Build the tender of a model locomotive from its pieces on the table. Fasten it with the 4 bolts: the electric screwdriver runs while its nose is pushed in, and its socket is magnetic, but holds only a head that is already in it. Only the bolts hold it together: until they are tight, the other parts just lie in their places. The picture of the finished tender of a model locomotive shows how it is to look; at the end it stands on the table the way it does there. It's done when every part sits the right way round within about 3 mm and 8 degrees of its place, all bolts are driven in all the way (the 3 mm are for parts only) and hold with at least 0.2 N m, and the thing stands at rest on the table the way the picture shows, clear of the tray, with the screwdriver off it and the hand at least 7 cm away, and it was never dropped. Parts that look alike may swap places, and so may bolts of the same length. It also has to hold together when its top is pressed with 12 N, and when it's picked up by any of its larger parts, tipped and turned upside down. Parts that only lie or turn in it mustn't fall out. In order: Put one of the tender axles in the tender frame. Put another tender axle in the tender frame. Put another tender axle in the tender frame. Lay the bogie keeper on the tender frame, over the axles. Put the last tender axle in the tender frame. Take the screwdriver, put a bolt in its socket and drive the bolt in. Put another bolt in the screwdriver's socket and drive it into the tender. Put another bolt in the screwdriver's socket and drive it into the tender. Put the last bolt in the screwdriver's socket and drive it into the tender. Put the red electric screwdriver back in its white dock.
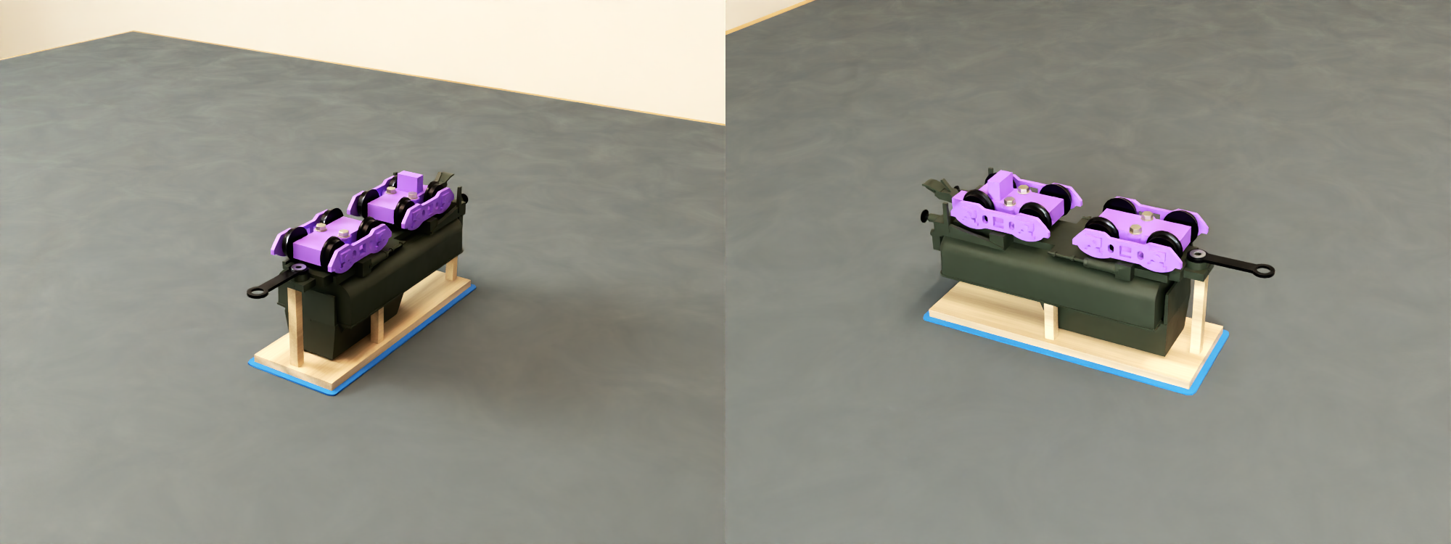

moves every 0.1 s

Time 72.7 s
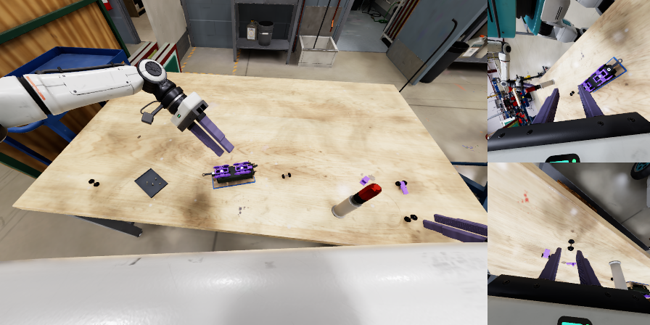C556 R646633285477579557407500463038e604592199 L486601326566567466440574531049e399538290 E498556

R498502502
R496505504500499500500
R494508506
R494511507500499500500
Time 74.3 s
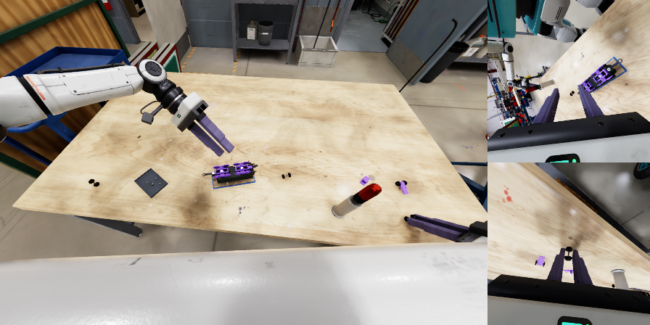C556 R642643289476579557408500462019e602595202 L486601326566567466440574531049e399538290 E498556

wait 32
R500498500
R500493500
R499487501
R495480504499499500500
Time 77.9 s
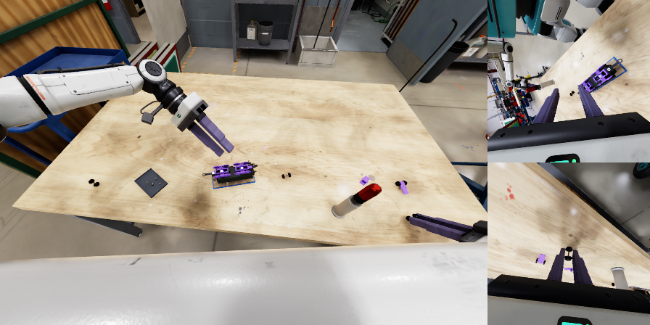C556 R642641289476579557408500462019e602594201 L486601326566567466440574531049e399538290 E498556

R488475508
R477474515498498501500
R468476521497497501500
R463478526496496501500
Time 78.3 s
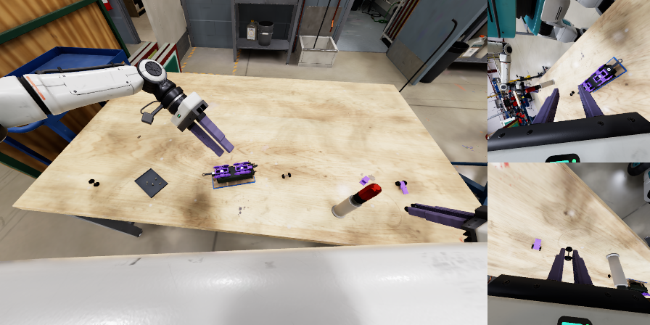C556 R633630295475581554409499460019e604593202 L486601326566567466440574531049e399539290 E498556

R461478527496496501500
R462479527496496501500
R462480527497497502500
R461480526497497502500
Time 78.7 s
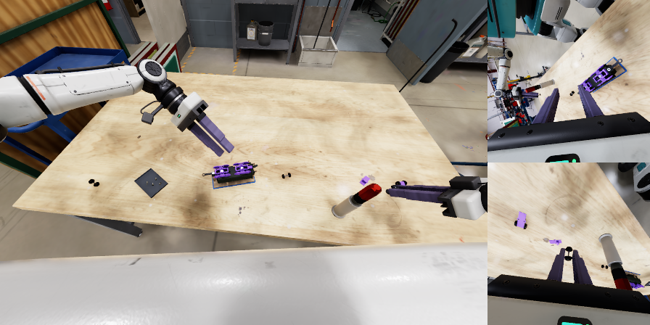C556 R618622305472583548411496455019e610592210 L486601326566567466440574531049e399538290 E498556

R461480525496496501500
R462480525496496501500
R462480525497496502500
R459481523499495504500e507497532
